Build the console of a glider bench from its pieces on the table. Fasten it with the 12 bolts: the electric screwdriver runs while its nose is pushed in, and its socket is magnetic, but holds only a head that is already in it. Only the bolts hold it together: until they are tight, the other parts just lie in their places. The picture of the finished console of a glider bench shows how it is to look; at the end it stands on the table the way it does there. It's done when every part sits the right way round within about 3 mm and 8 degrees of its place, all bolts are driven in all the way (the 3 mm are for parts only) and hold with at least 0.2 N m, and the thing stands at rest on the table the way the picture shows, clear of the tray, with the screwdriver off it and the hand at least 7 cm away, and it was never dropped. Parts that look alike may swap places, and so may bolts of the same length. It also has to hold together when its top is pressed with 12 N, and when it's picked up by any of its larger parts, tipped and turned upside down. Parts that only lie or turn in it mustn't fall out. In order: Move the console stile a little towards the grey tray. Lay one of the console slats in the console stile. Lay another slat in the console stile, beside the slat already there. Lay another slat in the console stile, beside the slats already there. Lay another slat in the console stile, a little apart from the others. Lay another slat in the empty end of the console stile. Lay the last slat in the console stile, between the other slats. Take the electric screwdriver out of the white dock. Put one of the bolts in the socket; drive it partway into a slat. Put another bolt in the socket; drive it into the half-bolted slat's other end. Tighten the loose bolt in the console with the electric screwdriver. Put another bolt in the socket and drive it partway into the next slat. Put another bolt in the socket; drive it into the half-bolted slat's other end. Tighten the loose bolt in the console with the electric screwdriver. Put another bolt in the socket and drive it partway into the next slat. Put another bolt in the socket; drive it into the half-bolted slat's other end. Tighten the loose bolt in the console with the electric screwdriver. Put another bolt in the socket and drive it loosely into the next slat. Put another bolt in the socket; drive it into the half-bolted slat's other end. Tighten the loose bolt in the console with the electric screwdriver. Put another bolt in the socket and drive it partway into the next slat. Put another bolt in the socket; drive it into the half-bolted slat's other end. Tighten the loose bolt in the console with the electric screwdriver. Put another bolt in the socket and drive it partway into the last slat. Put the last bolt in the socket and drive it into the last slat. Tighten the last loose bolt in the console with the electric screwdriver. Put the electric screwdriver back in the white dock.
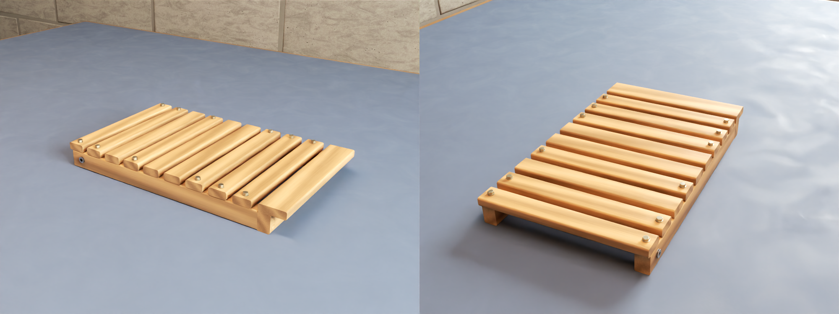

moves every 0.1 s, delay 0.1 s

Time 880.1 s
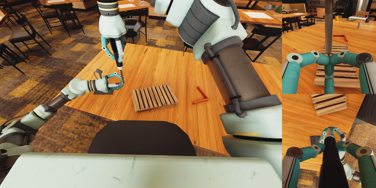C554 R472563347497600498449497414022t500483646i520511647m484508647e537522321 L473602347596510528529450418000t500508632i506496632m493496632e375601274

Rt502517491 L501495499m505502497
Rt502517491 L501495499i495503496m506503496
Rt502517491 L501495499t500496498i494504496
Rt502517491 Lt500495497i494504495m507504495
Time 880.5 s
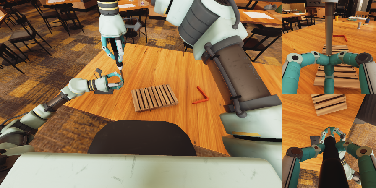C554 R472562347497600498449497414022t500483646i520511646m484508647e536522321 L473601347596510528529450419000t500507632i506495632m492496632e375601274

Rt502517491 Li494505495
Rt502517491
Rt502517491 Lm508504494
Rt502517491
Rt502517491
Rt502517491
Rt502517491
Rt502517491
Rt502517491
Rt502517491
Rt502517491
Rt502517491 Li494504495
Rt502517491
Rt502517491 L501498498
Rt502517491 L501500498
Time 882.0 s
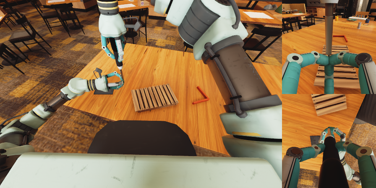C554 R472562347497600499449497414022t500483646i520511646m484508647e536522321 L473601347596510528529450418000t500507632i506495632m492496632e375601274

Rt502517491 L500501498
Rt502517491
Rt502517491 L499500499t500497498i495503496m507504495
Rt502517491 Lt500498499i496503497m506503496
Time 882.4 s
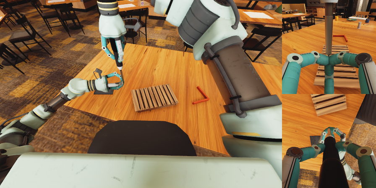C554 R472563347497600498449497414022t500483646i520511646m484508647e537522321 L473601347596510528529450418000t500507632i506496632m492496632e375601274

Rt502517491 Lm505502497
Rt502517491 L501498499
Rt502517491 L502498499m505503497
Rt502517491 L502497499
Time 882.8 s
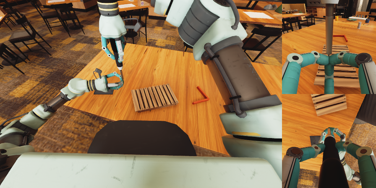C554 R472563347497600498449497414022t500483646i520511646m484508647e537523321 L473601347596510528529450418000t500507632i506496633m492496632e375601274

Rt502517491
Rt502517491 L502497499
Rt502517491 Lt500497498
Rt502517491
Rt502517491
Rt502517491
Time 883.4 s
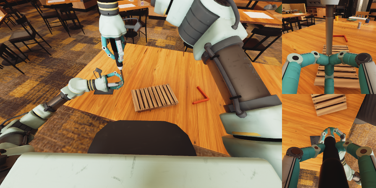C554 R472563347497600499449498414022t500483646i520511646m484508647e537522321 L473601347596510528529450418000t500507632i506495633m492496633e375601274

Rt502517491
Rt502517491
Rt502517491
Rt502517491
Rt502517491
Rt502517491
Rt502517491
Rt502517491
Rt502517491 L501499498
Rt502517491 L501500498
Rt502517491 L501501498t500498499i496502497m505502497
Rt502517491i471483480 L501502499m504502498
Rt502517491 L501504499i497502498
Rt502517491 L501506499t500499499
